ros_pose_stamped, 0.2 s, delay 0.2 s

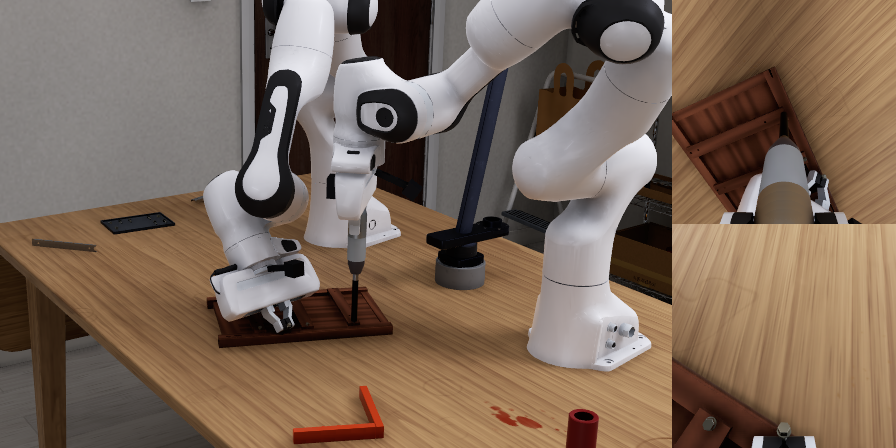R 456 59 34, -9 63 -77, 99 14 0, 2. L 333 104 209, 0 0 -100, 71 71 0, 32. Camera 1359 1529 774, -54 -78 -31, -83 56 2
right_pose: {position: {x: 0.4555, y: 0.0593, z: 0.0339}, orientation: {x: -0.616, y: -0.711, z: -0.222, w: 0.256}}
right_gripper: {position: 0.0018}
left_pose: {position: {x: 0.3332, y: 0.1040, z: 0.2092}, orientation: {x: -0.383, y: -0.924, z: 0.001, w: 0.001}}
left_gripper: {position: 0.0322}

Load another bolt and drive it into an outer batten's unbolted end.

right_pose: {position: {x: 0.4553, y: 0.0592, z: 0.0309}, orientation: {x: -0.617, y: -0.711, z: -0.221, w: 0.256}}
right_gripper: {position: 0.0000}
left_pose: {position: {x: 0.3332, y: 0.1039, z: 0.2106}, orientation: {x: -0.383, y: -0.924, z: 0.002, w: 0.001}}
left_gripper: {position: 0.0004}
